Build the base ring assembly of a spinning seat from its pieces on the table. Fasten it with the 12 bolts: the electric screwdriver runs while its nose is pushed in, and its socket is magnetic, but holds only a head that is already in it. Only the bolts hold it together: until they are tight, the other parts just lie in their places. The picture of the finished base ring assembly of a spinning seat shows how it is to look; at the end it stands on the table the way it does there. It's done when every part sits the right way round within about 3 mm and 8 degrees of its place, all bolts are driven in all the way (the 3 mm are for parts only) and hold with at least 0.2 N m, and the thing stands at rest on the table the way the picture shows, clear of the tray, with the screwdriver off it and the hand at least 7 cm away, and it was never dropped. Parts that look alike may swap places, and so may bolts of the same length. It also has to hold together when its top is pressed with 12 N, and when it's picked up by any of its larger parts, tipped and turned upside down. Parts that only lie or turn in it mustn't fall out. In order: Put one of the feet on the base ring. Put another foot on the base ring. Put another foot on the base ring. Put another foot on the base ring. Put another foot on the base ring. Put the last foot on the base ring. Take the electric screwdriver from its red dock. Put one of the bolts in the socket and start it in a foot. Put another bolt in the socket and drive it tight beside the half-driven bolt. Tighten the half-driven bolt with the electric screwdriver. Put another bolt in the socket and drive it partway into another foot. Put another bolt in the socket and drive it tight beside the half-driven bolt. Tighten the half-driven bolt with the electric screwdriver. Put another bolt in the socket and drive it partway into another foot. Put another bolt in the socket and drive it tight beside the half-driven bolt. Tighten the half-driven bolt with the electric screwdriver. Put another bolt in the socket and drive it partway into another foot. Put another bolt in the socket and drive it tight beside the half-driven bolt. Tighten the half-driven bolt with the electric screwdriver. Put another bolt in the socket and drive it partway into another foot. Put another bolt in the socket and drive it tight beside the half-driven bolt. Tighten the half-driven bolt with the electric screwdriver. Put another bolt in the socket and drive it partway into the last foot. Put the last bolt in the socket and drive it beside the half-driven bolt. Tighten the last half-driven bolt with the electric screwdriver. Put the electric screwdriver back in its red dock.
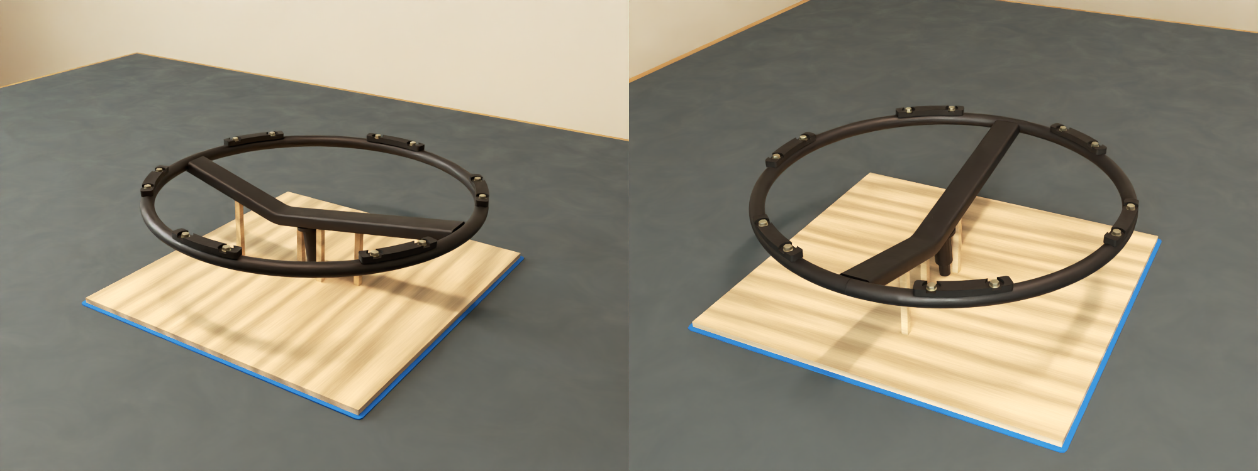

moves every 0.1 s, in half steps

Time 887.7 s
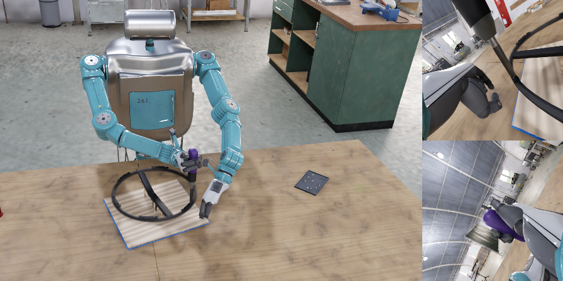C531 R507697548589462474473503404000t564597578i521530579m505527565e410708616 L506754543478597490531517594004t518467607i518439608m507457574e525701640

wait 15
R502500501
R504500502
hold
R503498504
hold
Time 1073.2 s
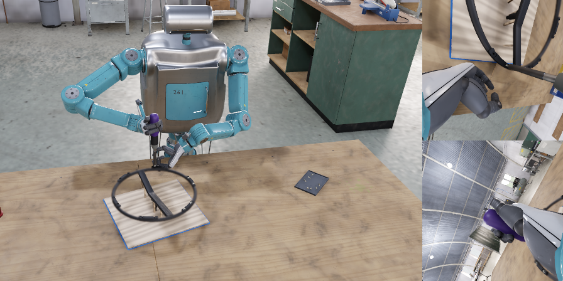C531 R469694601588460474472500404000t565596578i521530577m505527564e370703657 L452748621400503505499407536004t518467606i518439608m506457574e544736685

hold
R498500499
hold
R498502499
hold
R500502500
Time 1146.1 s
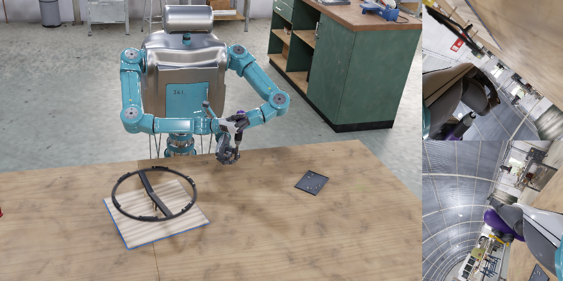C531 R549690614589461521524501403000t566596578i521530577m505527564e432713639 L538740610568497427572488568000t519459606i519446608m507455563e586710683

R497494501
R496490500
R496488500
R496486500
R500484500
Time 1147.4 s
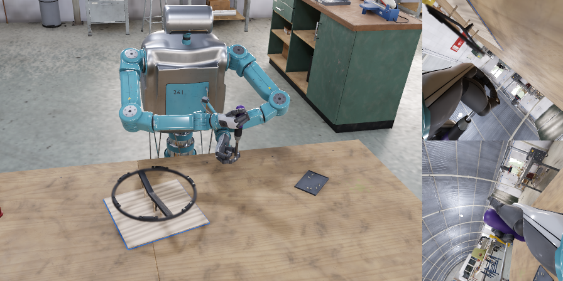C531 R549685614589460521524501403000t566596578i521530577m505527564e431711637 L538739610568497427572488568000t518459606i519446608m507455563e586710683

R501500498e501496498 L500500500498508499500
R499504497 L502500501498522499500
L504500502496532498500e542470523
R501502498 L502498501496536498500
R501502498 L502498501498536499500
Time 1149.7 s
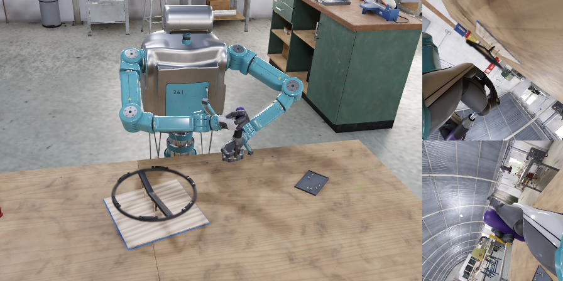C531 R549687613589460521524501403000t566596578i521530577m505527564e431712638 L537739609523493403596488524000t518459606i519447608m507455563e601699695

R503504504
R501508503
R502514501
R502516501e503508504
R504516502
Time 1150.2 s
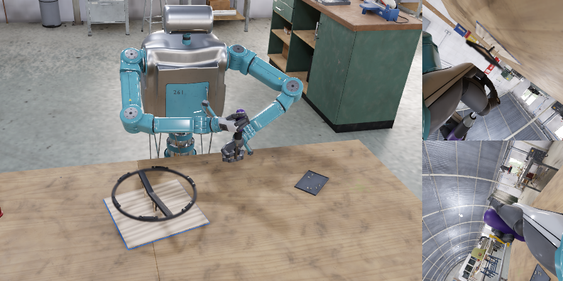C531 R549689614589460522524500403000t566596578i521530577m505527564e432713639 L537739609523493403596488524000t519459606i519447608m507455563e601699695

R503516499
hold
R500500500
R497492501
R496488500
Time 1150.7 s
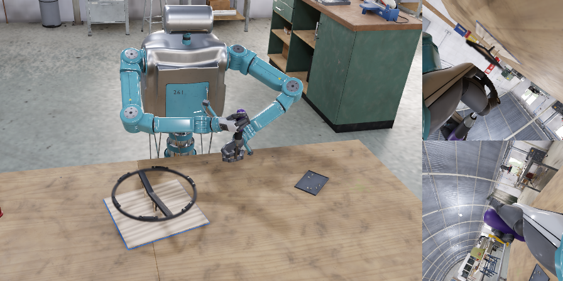C531 R549689614590461522524501403000t566596578i521530577m505527564e432713638 L537739609523492403596488524000t519459606i519447608m507455563e601699695

R496488500
R497486501
R499484502 Lt500497498
R500482500
R500486500
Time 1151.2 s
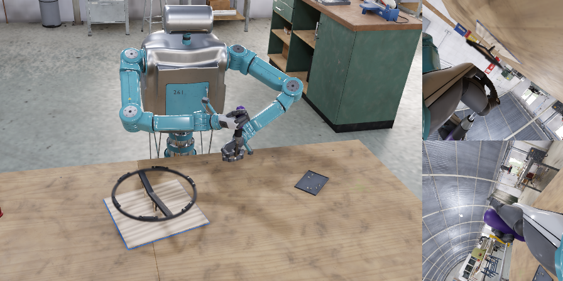C531 R549685614589460521524501403000t566596578i521530577m505527564e431711638 L537738609523492403596488524000t518460606i519447608m507455563e601699695

hold
hold
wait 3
Li500503497
R500500500 L498500499500492500500
R499504497e500498500 L498500499500478500500
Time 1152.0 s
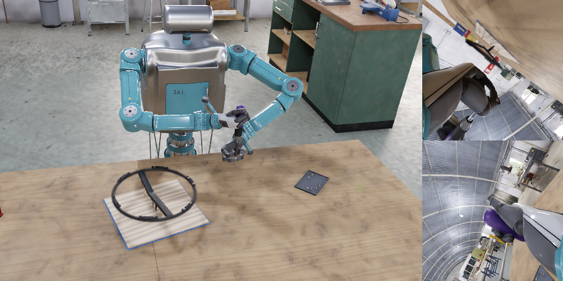C531 R549685614589460521524501403000t566596578i521530577m505527564e431711637 L537739609525492403596488526000t518459606i519446608m507455563e601699694

R499506497 L496500500500468500500
R501506498 L497500501500464500500i501504498
R500504500 L497500501500472500500
hold
hold
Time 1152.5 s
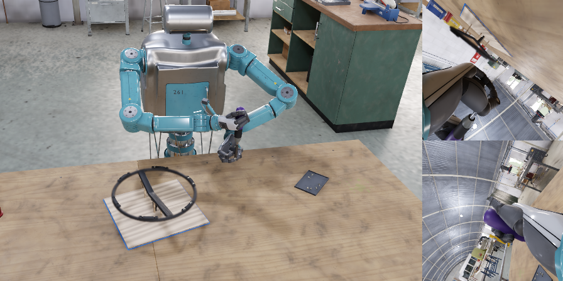C531 R549686613589460521524501403000t566596578i521530577m505527564e431712638 L537739609547493412587488548000t518459606i519447608m507455563e595705689

hold
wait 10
R502500501
R501504503
R499510502
R500512500
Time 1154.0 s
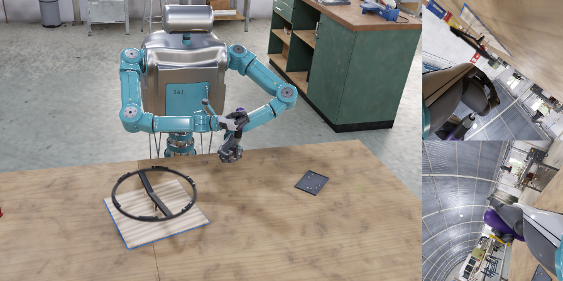C531 R549687614589460521524501403000t566596578i521530577m505527564e431712638 L537739609547492412587488548000t518459606i519447608m507455563e595705689

R503514499
R504516502
R502516501 L500496500
hold
R498502499 Lt499497498
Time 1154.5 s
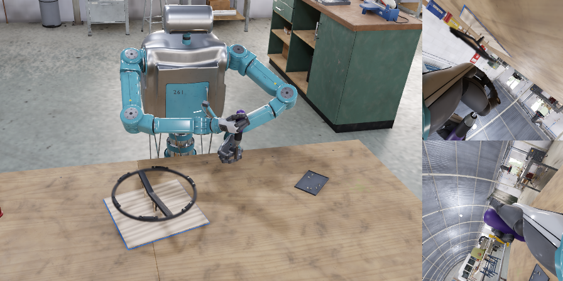C531 R549690614589461521524501403000t566596578i521530577m505527564e432714639 L537739609547493412587488547000t519459606i519446608m507455563e595705689

R497494501
R496490500
R496490500
R497488501
R499484502
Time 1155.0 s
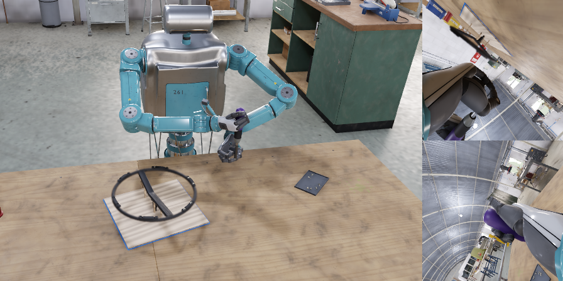C531 R549687614589460521524501403000t566596578i521530577m505527564e431712638 L537738609547492412587488548000t518459606i519447608m507455563e595705689

R500482500
R500486500e499488493
hold
hold
hold
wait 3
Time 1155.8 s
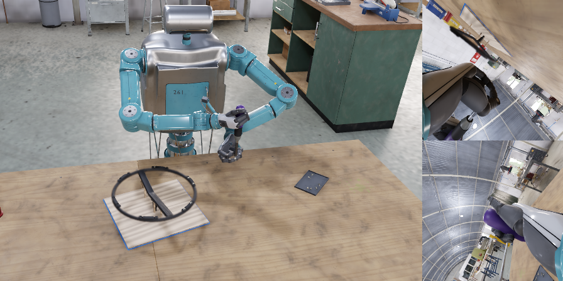C531 R549685614589460521524501403000t566596578i521530577m505527564e431711637 L537738609547492412587488548000t518460606i519447608m507455563e595705689

R500500500 L500500500500506500500
R500502500 L502500501500518500500
R501504498 L502500501500528500500
L502500501500532500500e525472521
R500502500 L502500501500532500500
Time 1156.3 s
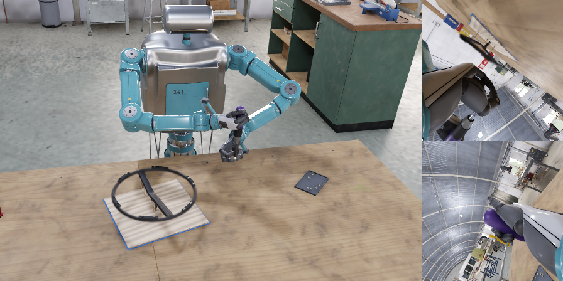C531 R549686613589460521524501403000t566596578i521530577m505527564e431711638 L537738609531492405594488532000t518460606i519447608m507455563e599701693

L503500499500532500500
R500502500 L503500499500532500500
R500502500 L503500499500532500500
L502500501501526498500
Lt500497499
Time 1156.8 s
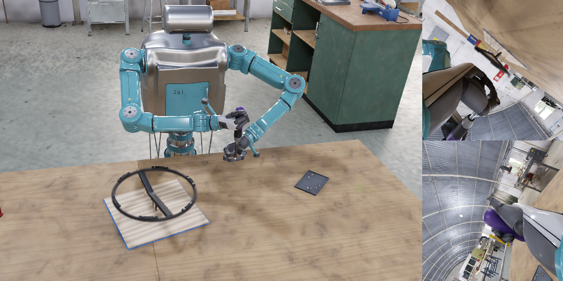C531 R549686613589460521524501403000t566596578i521530577m505527564e431712638 L536739609504493400599488505000t518460606i519447608m507455563e604697698

L500500500500504500500
hold
hold
hold
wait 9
R503500499
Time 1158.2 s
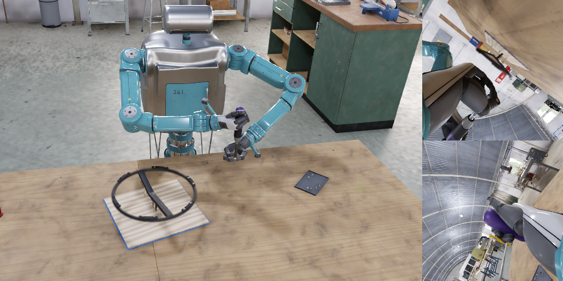C531 R549686613589460521524501403000t566596578i521530577m505527564e431712638 L536739609502493400599488503000t518459606i519447608m507455563e604696698

R503506499
R502512501
R500514500e501506503
R503514499
R504516500
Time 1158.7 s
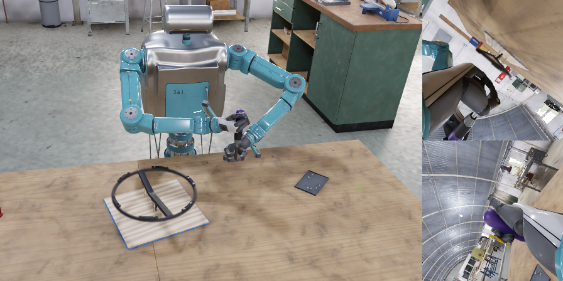C531 R549689613589460521524501403000t566596578i521530577m505527564e432713639 L536739609502493400599488503000t519460606i519447608m507455563e604697698

R503514499
R500508500 L498496499t499496498
R500498500
R497490501
R497486501
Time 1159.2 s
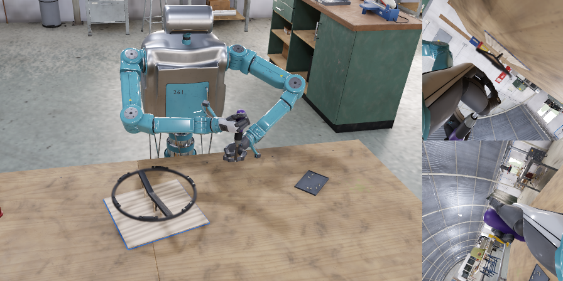C531 R549689613589461521524501403000t566596578i521530577m505527564e432713639 L536739609502492400599488503000t520460606i519447607m507455563e604697698

R496484500
R498482499
R500482500
R502484501
R502488501
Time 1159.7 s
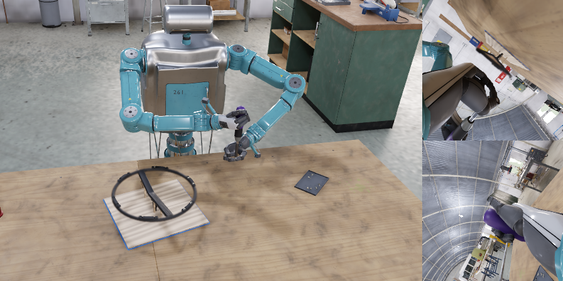C531 R549685613589460521524501403000t566596578i521530577m505527564e432712638 L536739609502493400599488503000t518459606i520448607m507455563e604697698

hold
Lt500497498
hold
hold
hold
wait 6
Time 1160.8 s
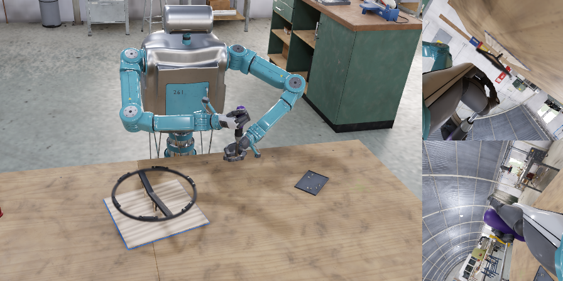C531 R549685613589460521524501403000t566596578i521530577m505527564e432711638 L536739609502493400599488503000t518458606i520448607m507455563e604697698

hold
hold
hold
hold
hold
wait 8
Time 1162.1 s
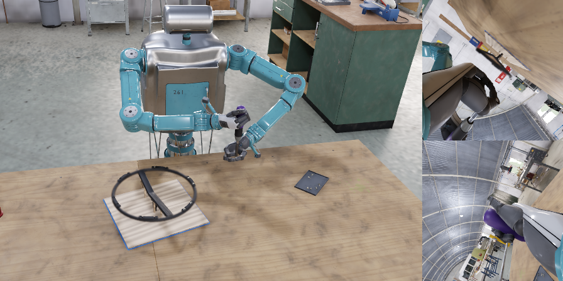C531 R549685613589460521524501403000t566596578i521530577m505527564e432711638 L536739609502493400599488503000t518458606i520448607m507455563e604697698

hold
hold
hold
hold
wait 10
R500498500 Lt501495497i501504498
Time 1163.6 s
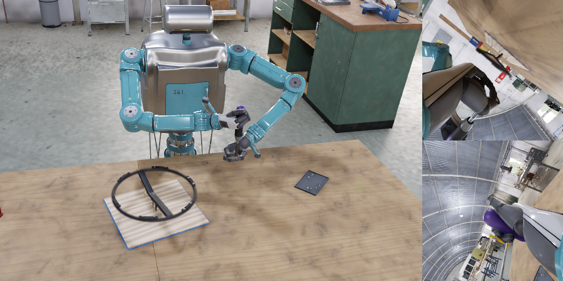C531 R549685613589460521524501403000t566596578i521530577m505527564e432711638 L536739609502493400599488503000t518458606i520448607m507455563e604697698

R498492499 L499502502t502488493i502510494m500501502
R496488498 L499506506t503481487i503517488
R483484493500504500500 L500510516t504479485i504518486m500500501
R466486486503508499500 L500510525m500499499
R440492477504514497500 L493504530499498502500t504479484i505519485
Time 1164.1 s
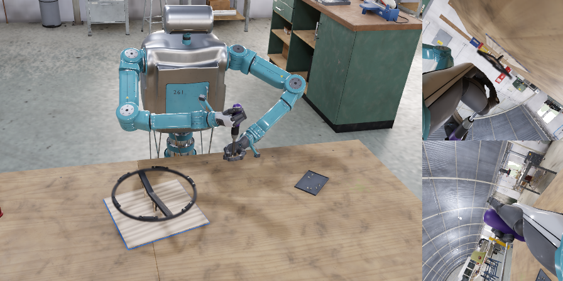C531 R544682611589459517520502402000t566596578i521530577m505527564e429709637 L536741613502492400599488503000t518457606i519448607m507455564e604698699

R420500468503518495500 L479498530497496505500m500500499
R404508464503520495500 L460484519497492510500t503486489i503513490m500501501
R396512464503520495500e420512514 L442468503498488517500t501499497i501501497m500503505
R394512470502522496500 L430458487499484522500t500508501i499492500m500501509e461524450
R395512475500524500500 L422454476502480526500t500509501i499491501
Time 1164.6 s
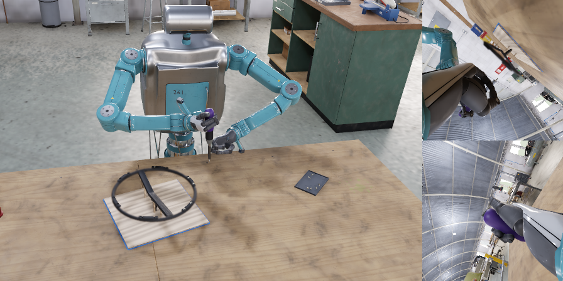C531 R518685601589455498500504400000t566596578i521530577m505527564e409712639 L523734614514492401599502514000t518461606i519444606m507457570e600703695

R396512482499524502500 L424456472506480531500m500499506
R395506489499524502500e419492527 L431460476510480533500i499497501m500500502e439524444
R393504497498524504500 L439468478513482530500m500500502
R395502505496522507500 L445476475518484530500
R406506510496520507500 L453484473520488531500
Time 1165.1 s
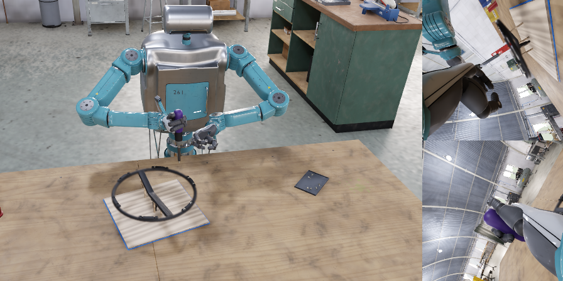C531 R489687599588458480478502402000t566596578i521530577m505527563e387711647 L507726607530510405591527532004t518466607i518439608m507457575e584709681

R423510513496516507500 L459488471520490531500
R449518511497510505500 L463494471522490530500e454504471
R471524507498506504500 L464498469525492529500
R488522505e493502508 L467502469525494529500
R498516504 L471506469525496529500
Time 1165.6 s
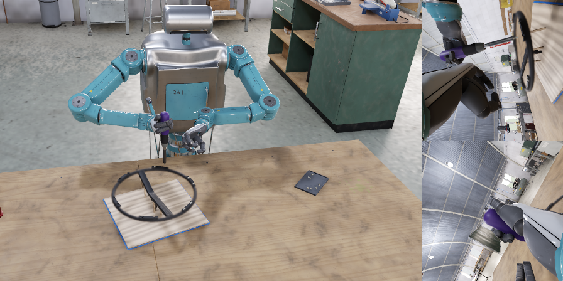C531 R479692600588460474471499404000t566596578i521530577m505528563e377710653 L497726599531539413578542546004t518466607i518439608m507457575e573711673

L471508469525498529500
L471510469525500529500
L471510470525502529500
L471512470525502529500
L471514470525504529500e479494489
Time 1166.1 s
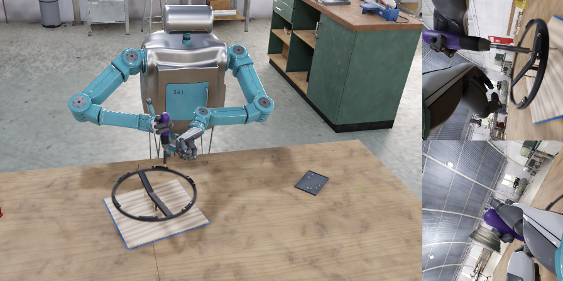C531 R479693600588460474472499404000t566596578i521530577m505528563e377710653 L489730591516564425565550557004t518467607i518439608m507457575e565711670

L471514473525506529500
L470512475524506531500
R500500500 L469514477522506530500
L471512478520506527500
L478510481517506523500
